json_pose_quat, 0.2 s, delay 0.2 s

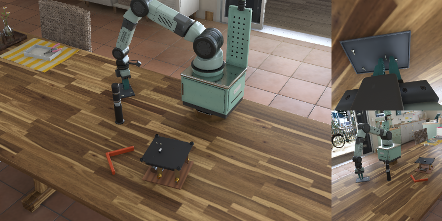R 51 -524 15, -3 2 -100, -58 -81 0, 16. Camera 1577 808 1263, -67 -47 -58, -55 83 -4
{"arm": {"position": [0.051, -0.524, 0.015], "rotation": [0.004, -0.952, 0.305, 0.016], "gripper": 0.016}}

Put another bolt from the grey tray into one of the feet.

{"arm": {"position": [0.051, -0.524, 0.014], "rotation": [0.004, -0.953, 0.303, 0.016], "gripper": 0.000}}
